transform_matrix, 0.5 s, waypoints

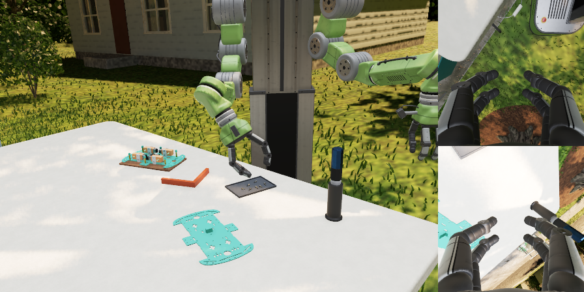R 526 -103 142, 24 51 -83, -25 85 46, 46, tips 18 -31 147, 18 31 146, -18 31 147, -18 -31 147. L 420 390 141, 0 0 -100, -100 0 0, 43, tips 19 29 147, 18 -30 146, -18 -29 146, -18 29 146. Base. Camera 1494 -87 550, -94 -12 -33, -11 99 -5
right matrix: -0.939 -0.249 0.235 0.526 -0.098 0.852 0.514 -0.103 -0.329 0.459 -0.825 0.142; gripper: 0.046; thumb: 0.018 -0.031 0.147; index: 0.018 0.031 0.146; middle: -0.018 0.031 0.147; ring: -0.018 -0.031 0.147
left matrix: 0.004 -1.000 0.001 0.420 -1.000 -0.004 -0.002 0.390 0.002 -0.001 -1.000 0.141; gripper: 0.043; thumb: 0.019 0.029 0.147; index: 0.018 -0.030 0.146; middle: -0.018 -0.029 0.146; ring: -0.018 0.029 0.146
base: 0.000 0.000 0.000

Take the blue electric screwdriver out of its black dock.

right matrix: -0.892 0.299 0.340 0.527 0.452 0.544 0.707 -0.056 0.026 0.784 -0.620 0.143; gripper: 0.048; thumb: 0.018 -0.032 0.147; index: 0.018 0.032 0.146; middle: -0.018 0.032 0.147; ring: -0.018 -0.032 0.147
left index: 0.018 -0.029 0.146
